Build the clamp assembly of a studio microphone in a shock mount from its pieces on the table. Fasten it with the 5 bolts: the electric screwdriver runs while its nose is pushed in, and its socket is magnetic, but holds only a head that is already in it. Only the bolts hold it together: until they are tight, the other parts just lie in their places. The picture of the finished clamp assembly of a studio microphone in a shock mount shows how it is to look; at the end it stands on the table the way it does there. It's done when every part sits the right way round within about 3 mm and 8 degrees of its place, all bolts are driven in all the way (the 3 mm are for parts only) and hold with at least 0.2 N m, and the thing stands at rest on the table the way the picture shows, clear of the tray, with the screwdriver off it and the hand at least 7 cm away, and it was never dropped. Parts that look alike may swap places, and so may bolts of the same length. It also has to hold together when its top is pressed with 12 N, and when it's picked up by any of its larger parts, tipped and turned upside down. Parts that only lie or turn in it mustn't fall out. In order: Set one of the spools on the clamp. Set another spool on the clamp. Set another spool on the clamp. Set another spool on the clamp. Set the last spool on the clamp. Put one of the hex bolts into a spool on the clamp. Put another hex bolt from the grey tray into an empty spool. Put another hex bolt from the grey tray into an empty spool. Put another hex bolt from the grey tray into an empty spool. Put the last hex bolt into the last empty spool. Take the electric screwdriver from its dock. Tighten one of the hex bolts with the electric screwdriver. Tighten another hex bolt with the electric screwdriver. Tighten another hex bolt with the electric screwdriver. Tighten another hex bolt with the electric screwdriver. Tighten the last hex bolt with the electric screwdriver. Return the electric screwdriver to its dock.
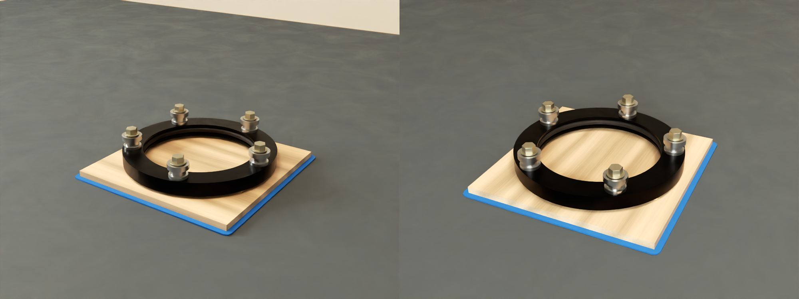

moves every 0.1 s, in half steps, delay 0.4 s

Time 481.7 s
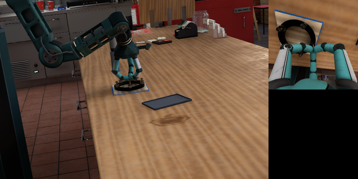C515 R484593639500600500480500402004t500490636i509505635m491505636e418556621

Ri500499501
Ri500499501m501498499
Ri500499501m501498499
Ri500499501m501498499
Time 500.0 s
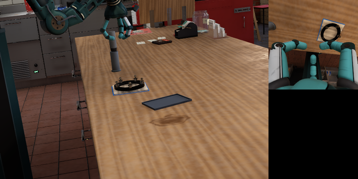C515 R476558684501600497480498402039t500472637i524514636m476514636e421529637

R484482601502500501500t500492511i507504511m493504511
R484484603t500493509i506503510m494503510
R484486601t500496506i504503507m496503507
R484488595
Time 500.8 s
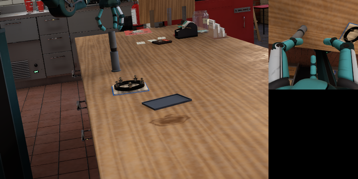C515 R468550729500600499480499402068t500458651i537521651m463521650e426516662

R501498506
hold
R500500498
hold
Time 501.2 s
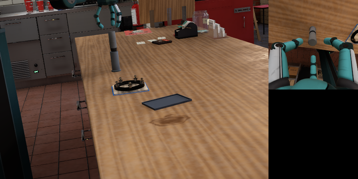C515 R465548742500600500480500402069t500458651i537522652m462522651e426509672

hold
hold
hold
hold
hold
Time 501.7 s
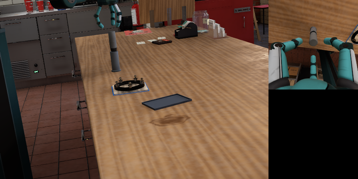C515 R465548742500600500480500402070t500456651i537522652m462522651e426509672

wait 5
R500500500500496500500
R500500500500490500500
R500500498500482500500
R500502498500472500500
R500506500500472500500
R500510500500484500500
R500510500
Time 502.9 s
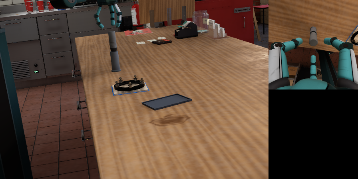C515 R465548742500600500483500401070t500456651i537522652m462522651e426508672

hold
R500502500
hold
hold
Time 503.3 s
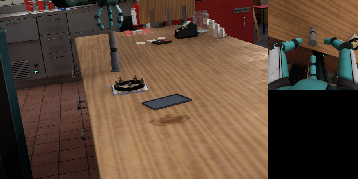C515 R465549742500600500501500400070t500456651i537522652m462522651e428508672

hold
hold
hold
hold
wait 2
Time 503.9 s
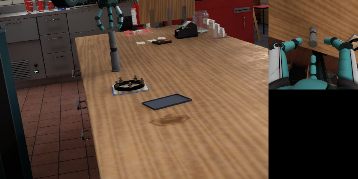C515 R465550742500600500500500400070t500456651i537522652m462522651e428508672

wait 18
R500512500
R500526500
R500542500
R500554500t500503497i498499497m502499497
R500560498t500507492i494496490m507496490
R500558498t500510488i491495486m509495486
R500558498t500509493i497498499m503498499
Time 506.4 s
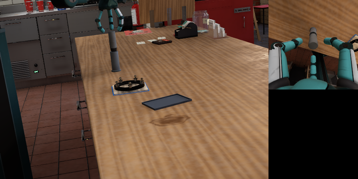C515 R465554742500600500500500400070t500456651i537522652m463522651e428508672

R500558500t500508498i491495498m509495498
R500554500t500513496i482490493m518490493
R500546500t500517492i475486484m524486484
R500532498t500512492i483490481m516490481
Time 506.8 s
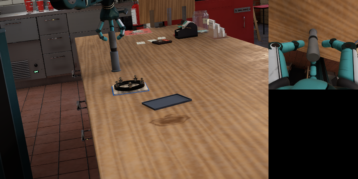C515 R465565742500600500501500400054t500464643i530518642m470517642e427509671

R500526498t500491498i510506499m490506499
R500524498t500489498i512507500m489507500
R500518498t500487501i513507503m487507503
Rt500496501i505503502m495503502
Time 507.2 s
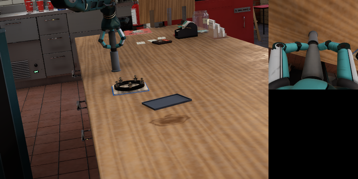C515 R466577742500600500500500400028t500477637i519511637m481511636e427509671

Rt500501501i499500501m501500501
hold
Rt500502500i498499500
hold
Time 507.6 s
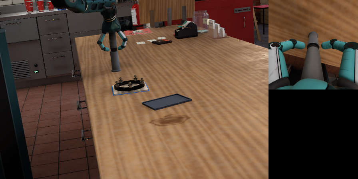C515 R466580742501600500500500400053t500465636i530517636m470517635e427508671

hold
Ri499499500m501499500
Rt500504500i496497500m504497500
R500502500
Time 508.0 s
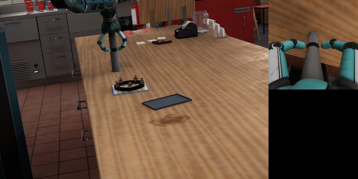C515 R465580742501600500500500400048t500468636i528516636m472516636e427508671

Ri496498500m504498500
Rt500505500i496498500m504498500
Ri496498500m504498500
Rt500504500i496498500m504498500
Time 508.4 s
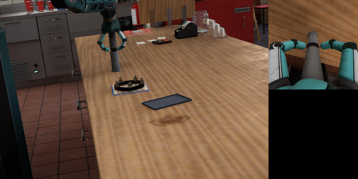C515 R465580742501600500500500400043t500470636i526515636m474515636e427508671

Rt500503500i496498500m504498500
Rt500498500i496498500m504498500
Rt500499500i499499500m501500500
Rt500507496i491495494m509495494
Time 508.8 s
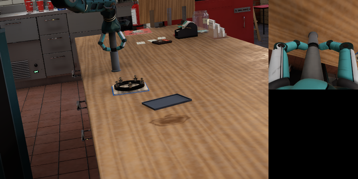C515 R466580742501600500500500400034t500475636i522513636m478513636e428508672

Rt500514492i483490487m516491487
Rt500516490i480488483m520488484
hold
Rt500514491i481489484
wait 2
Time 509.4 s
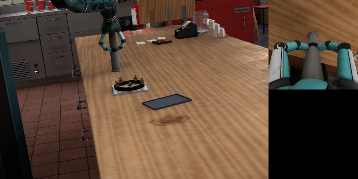C515 R466580742500600500500500400026t500477636i518510636m482510635e428508671

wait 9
R500494500m519490485
R500482500
R500460500t500514490
R500432500
R500412500
R500402500m519490485
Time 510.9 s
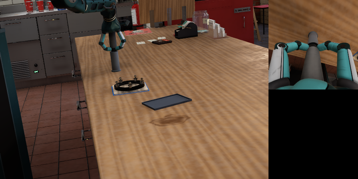C515 R466579742500600500501500400025t500478636i517510636m482510635e427508671

R502408485m519490485
R507424461m519490485
R509454434499500502500m519490485
R510484413m519490485
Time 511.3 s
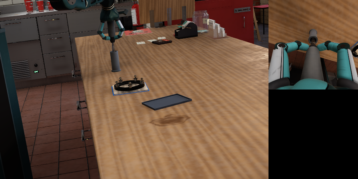C515 R466564742501600500501500400025t500478636i517510636m482510635e427510670

R511504401499500502500i481490485m519490485
R510510399i481490485m519490485
R509514401499500502500i481490485m519490486
R509516401i481490485m519490486
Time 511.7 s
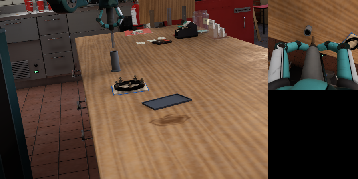C515 R467551731500600500500500400025t500478636i517510636m483510635e427513666

R511518401i481490485m519490486
R511522401i480490485m519490485
R509526401499500502500i480490485m519490485
R509528403i480490485m519490486
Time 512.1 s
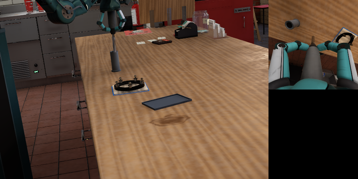C515 R469553709499600500500500400025t500478636i518510636m483510635e425522653

R510528405499500502500i480490485m519490486
R510528407i480490485m519490486
R508526416i480490485m519491486
R506526431i480490485m519491486
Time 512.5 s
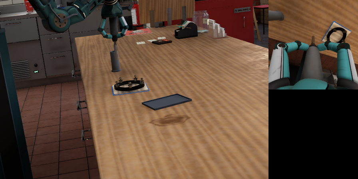C515 R472559688498600500500500400025t500478636i517510636m483510635e422528640

R505524453498500500500i480490485m519491486
R503522479i480490485m519491486
R501514496i480490485m519491486
R500506500i480490485m519491486
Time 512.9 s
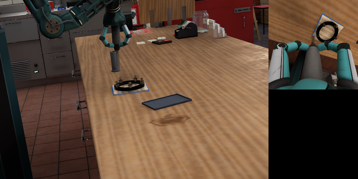C515 R474565668498600500500500400025t500478636i517510636m483510636e418531630

Ri480490485m519491486
Ri480490485m519491486
Ri480490485m519491486
Ri480490485m519491486
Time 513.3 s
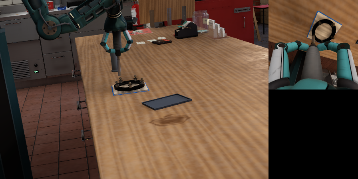C515 R475569664497600499500499400025t500478636i517510636m483510636e416532628

Ri480490485m519491486
Ri480490485m519491486
Ri480490485m519491486
Ri480490485m519491486
Ri480490485m519491486
Ri480490485m519491486
Ri480490485m519491486
Ri480490485m519491486
Ri480490485m519491486
Ri480490485m519491486
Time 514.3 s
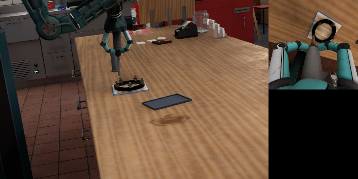C515 R475569664497600499500499400025t500478636i518510636m483510635e416532628

Ri480490485m519491486
Ri480490485m519491486
Ri480490485m519491486
Ri480490485m519491486
Ri480490485m519491486
Ri480490485m519491486
Ri480490485m519491486
Ri480490485m519491486
Ri480491485m519491486
Ri480491485m519492486
Ri480491485m519492486
Ri480491485m519492486
Ri480491485m519492486
Ri480491485m519492486
Ri480491485m519492486
Rt500514489i480491485m519492486
Ri480491485m519492486
Ri480491485m519492486
Ri480491485m519492486
Ri480491485m519492486
Ri480491485m519492486
Ri480491485m519492486
Ri480491485m519492486
Ri480491485m519492486
Ri480491485m520492486
Ri480491485m520492486
Ri480491485m520492486
Ri480491485m520492486
Ri480491485m520492486
Ri480491485m520492486
Ri480491485m520492486
Ri480491485m520492486
Ri480491485m520492486
Ri480491485m520492486
Ri480491485m520492486
Ri480491485m520492486
R500500500498500500500i480491485m520492486
R502504501i480491485m520492486
R502504501i480491485m520492486
R502502500i480491485m520492486
Ri480491485m520492486
R500500500i480491485m520492486
Ri480491485m520492486
R500502500i480491485m520492486
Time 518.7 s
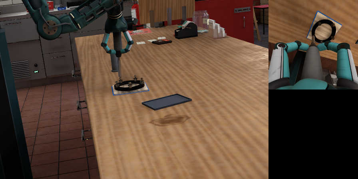C515 R475570664497600498500498400025t500478636i518510636m483510635e417532628

Ri480491485m520492486
R498502499i480491485m520492486
Ri480491485m520493486
R500500500i480491485m520493486
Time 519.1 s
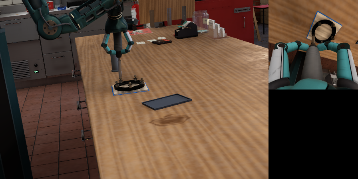C515 R475571664497600498500498400025t500478636i518510636m483510635e417532628

R500500500i480491485m520493486
Ri480491485m520493486
Ri480491485m520493486
Ri480491485m520493486
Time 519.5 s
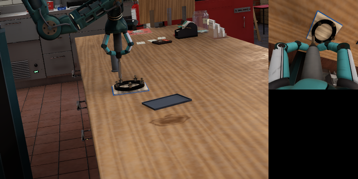C515 R475572664497600498500498400025t500478636i517510636m483510636e416532628

Ri480491485m520493486
Ri480491485m520493486
Ri480491485m520493486
Ri480491485m520493486
Ri480491485m520493486
Ri480491485m520493486
Ri480491485m520493486
Ri480491485m520493486
Ri480491485m520493486
Ri480491485m520493486
Ri480491485m520493486
Ri480491485m520493486
Ri479491485m520493486
Ri479491485m520493486
Ri479491485m520493486
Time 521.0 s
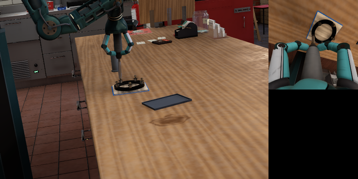C515 R475572664497600498500498400025t500478636i517510636m483510636e416532628

Ri479491484m520493486
Ri479491484m520493486
Ri479491484m520493486
Ri479491484m520493486
Ri479491484m520493486
R500496500i479491484m520493486
R500494500i479491484m520493486
R500496500i479491484m520493486
R500500500i479491484m520493486
R500502500i479491484m520493486
Ri479491484m520493486
Ri479491484m520493486
Ri479491484m520493486
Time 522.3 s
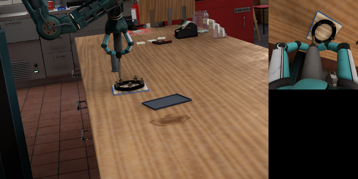C515 R475571664497600498500498400025t500478636i517510636m483510636e416532628

Ri479491484m520493486
Ri479491484m520493486
Ri479491484m520493486
Ri479491484m520493486
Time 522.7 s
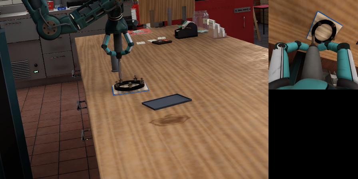C515 R475572664497600498500498400025t500478636i517510636m483510636e416532628

Ri479491484m520493486
Ri479491484m520493486
R498500499i479491484m520493486
R497502497501500498500i479491484m520493486
R495502495503500495500i479491484m520493486
R493504496505500495500i479491484m520493486
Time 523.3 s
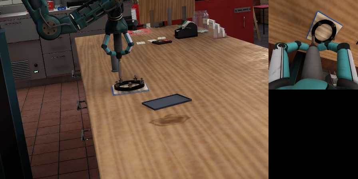C515 R475572664497600498500498400025t500478636i517510636m483510636e416532628

R493506496505500495500i479491484m520493486
R495508497i479491484m520493486
R500510498i479491484m520493486
R500510500i479491484m520493486
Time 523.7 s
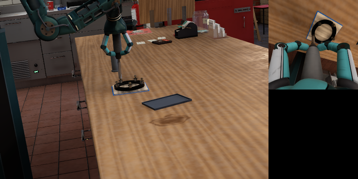C515 R474572663500600500500500400025t500478636i517510636m483510635e415533627

R500510500i479491484m520493486
Ri479491484m520493486
R500510500i479491484m520493486
Ri479491484m520493486
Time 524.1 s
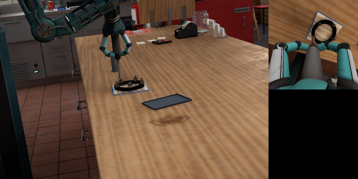C515 R474573663502600502500502400025t500478635i517510636m483510635e412533626

Ri479491484m520493486
Ri479491484m520493486
R500510500i479491484m520493486
Ri479491484m520493486
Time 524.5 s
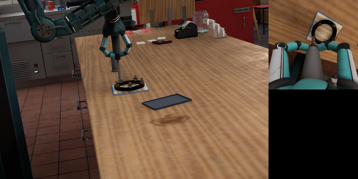C515 R474573663502600502500502400025t500478635i517510636m483510635e412533626

Ri479491484m520493486
Ri479491484m520493486
Ri479491484m520493486
R500510500i479491484m520493486
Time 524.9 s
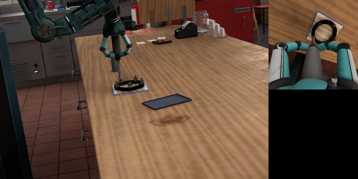C515 R474573663502600502500502400025t500478635i517510636m483510635e412533626

Ri479491484m520493486
Ri479491484m520493486
Ri479491484m520493486
R500510498i479491484m520493486
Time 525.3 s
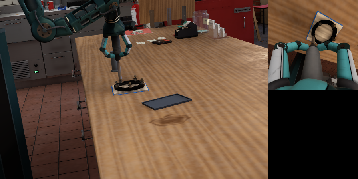C515 R474574663502600502500502400025t500478635i517510636m483510635e412533626

Ri479491484m520493486
Ri479491484m520493486
Ri479491484m520494486
R500510500i479491484m520494486
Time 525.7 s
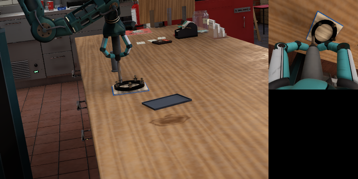C515 R474574663502600502500502400025t500478635i517510636m483510635e412533626

Ri479491484m520494486
Ri479491484m520494486
Ri479491484m520494486
R500510500i479491484m520494486
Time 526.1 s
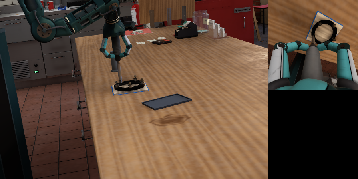C515 R474574663502600502500502400025t500478635i517510636m483510635e412533626

Ri479491484m520494486
Ri479491484m520494486
Ri479491484m520494486
Ri479491484m520494486
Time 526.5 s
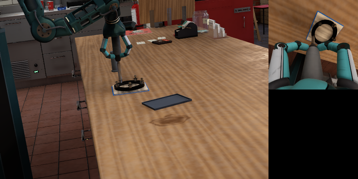C515 R474574663501600502500502400025t500478635i517510636m483510635e412533626

Ri479491484m521494486
Ri479491484m521494486
Ri479491484m521494486
Ri479491484m521494486
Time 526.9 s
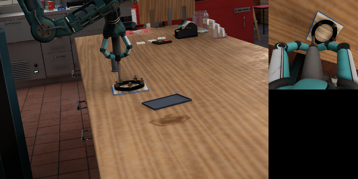C515 R474575663501600502500502400025t500478635i517510636m483510635e412533626

Ri479491484m521494486
Ri479491484m521494486
Ri479491484m521494486
Ri479491484m521494486
Ri479491484m521494486
Ri479491484m521494486
Ri479491484m521494486
Ri479491484m521494486
Ri479491484m521494486
Ri479491484m521494486
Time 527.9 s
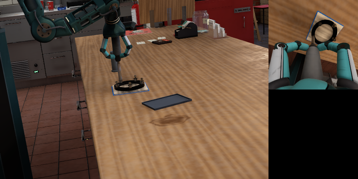C515 R474575663502600502500502400025t500478635i517510636m483510635e412533626

Ri478491484m521494486
Ri478491484m521494486
Ri478491484m521494486
Ri478491484m521494486
Ri478491484m521494486
Ri478491484m521494486
Ri478491484m521494486
Ri478491484m521494486
Ri478491484m521494486
Ri478491484m521494486
Rt500513490i478491484m521494486
Ri478491484m521494486
Ri478491484m521494486
Ri478491484m521494486
Ri478491484m521494486
Ri478491484m521494486
Ri478491484m521494486
Ri478491484m521494486
Ri478491484m521494486
Ri478491484m521494486
Ri478491484m521494486
Ri478491484m521494486
Ri478491484m521494486
R500506500i478491484m521494486
R500492500i478491484m521494486
R500474500i478491483m521494486
R502468500i478491483m521494486
R504464501500502500500i478491483m521494486
R525474500500516500500i478491483m521494486
R554486503500534500500i478491483m521494486
R567496504502542500500i478491483m521494486
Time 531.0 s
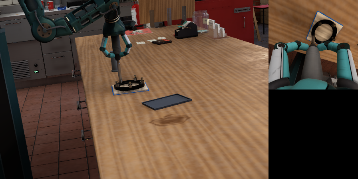C515 R474573663501600502501501400025t500477636i517510636m483510636e412533626

R565500505502538500500i478491483m521494486
R544506504502526500500i478491483m521494486
R516512500i478491483m521494486
R500512498500502498500i478491483m521494486
